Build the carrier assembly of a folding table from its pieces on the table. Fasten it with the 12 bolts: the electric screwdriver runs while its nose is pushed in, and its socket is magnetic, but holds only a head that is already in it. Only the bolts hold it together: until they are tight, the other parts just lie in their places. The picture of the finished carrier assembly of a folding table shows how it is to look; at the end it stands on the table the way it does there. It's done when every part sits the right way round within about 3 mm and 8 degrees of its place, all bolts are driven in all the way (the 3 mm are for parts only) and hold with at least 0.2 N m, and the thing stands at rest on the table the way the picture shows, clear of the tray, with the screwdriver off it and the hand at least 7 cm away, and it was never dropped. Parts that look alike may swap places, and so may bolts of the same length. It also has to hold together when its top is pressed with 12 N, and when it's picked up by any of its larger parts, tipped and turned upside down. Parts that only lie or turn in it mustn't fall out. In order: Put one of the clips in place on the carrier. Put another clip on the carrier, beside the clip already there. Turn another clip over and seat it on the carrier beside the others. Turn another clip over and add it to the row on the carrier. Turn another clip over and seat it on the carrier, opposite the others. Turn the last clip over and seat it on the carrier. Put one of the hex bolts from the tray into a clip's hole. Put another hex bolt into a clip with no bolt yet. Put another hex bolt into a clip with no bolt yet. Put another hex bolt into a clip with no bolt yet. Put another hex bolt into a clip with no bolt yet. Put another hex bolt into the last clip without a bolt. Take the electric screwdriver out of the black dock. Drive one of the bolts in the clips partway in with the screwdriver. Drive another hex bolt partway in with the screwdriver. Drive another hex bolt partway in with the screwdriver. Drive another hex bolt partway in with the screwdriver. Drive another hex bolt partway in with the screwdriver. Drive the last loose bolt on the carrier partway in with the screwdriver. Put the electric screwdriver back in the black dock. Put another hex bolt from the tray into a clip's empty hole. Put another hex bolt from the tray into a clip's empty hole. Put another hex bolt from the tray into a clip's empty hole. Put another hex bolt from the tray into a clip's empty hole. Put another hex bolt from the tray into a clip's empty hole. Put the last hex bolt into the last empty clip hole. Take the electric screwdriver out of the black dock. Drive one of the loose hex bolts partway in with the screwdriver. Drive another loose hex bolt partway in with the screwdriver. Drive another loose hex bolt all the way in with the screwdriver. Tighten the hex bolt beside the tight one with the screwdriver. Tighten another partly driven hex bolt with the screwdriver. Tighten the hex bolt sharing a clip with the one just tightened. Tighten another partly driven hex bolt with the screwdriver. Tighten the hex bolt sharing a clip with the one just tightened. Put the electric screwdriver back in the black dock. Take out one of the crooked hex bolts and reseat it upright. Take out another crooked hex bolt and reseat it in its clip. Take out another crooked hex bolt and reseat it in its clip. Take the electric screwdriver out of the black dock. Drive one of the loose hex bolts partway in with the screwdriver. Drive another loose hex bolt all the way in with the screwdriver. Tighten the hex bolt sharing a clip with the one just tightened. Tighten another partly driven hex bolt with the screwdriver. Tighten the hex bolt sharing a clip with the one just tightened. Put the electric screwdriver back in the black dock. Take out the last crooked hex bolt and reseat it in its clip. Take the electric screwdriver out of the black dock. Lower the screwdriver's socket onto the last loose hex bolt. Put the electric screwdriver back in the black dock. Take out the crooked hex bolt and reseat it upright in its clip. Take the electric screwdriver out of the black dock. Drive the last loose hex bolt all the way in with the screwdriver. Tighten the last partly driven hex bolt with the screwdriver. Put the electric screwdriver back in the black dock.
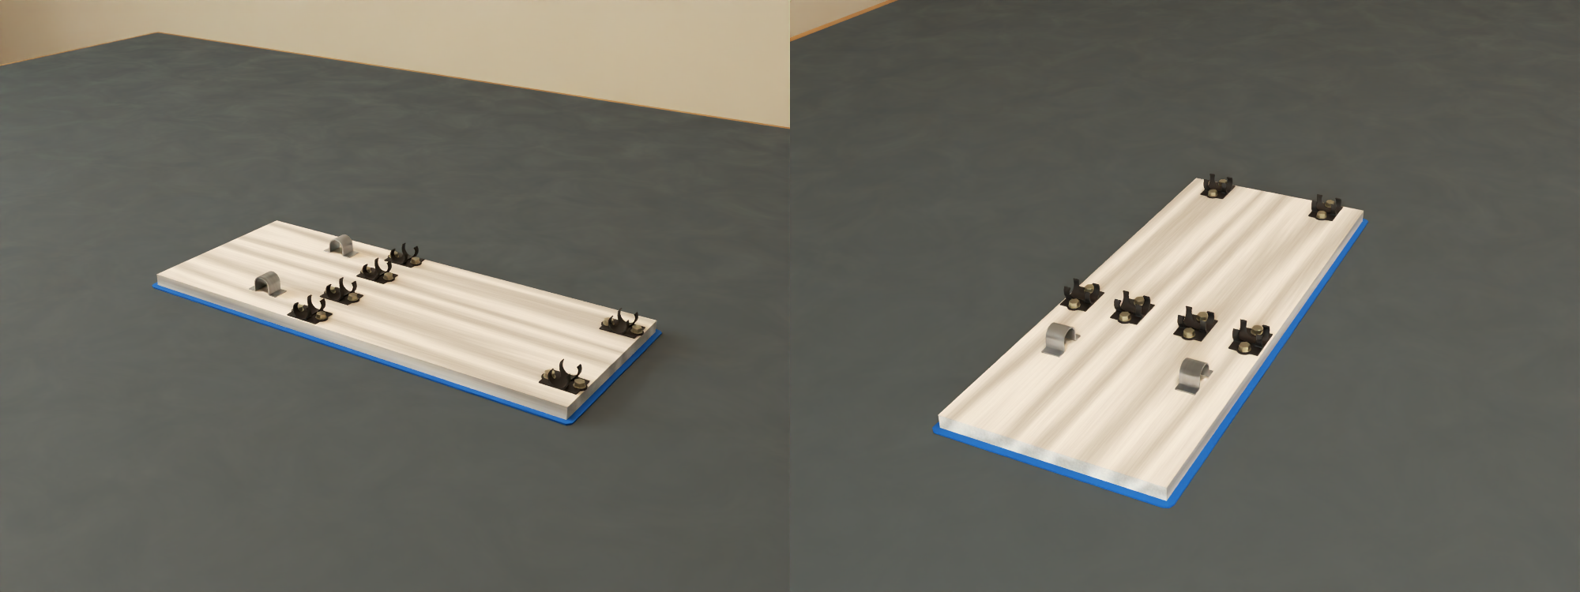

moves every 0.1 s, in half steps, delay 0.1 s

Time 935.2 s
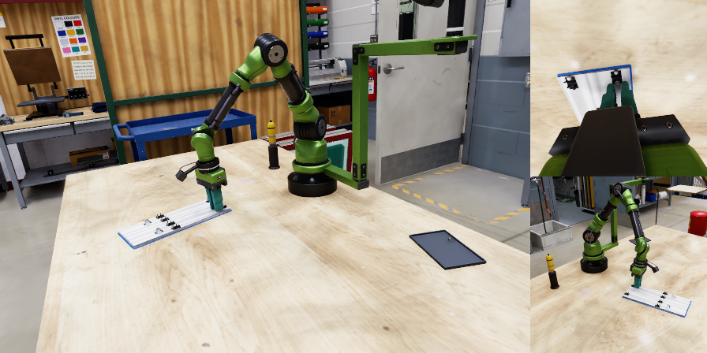C520 R451615508505600506567501426013e502502508

R497484500
R497486500
R500490500
R500496500
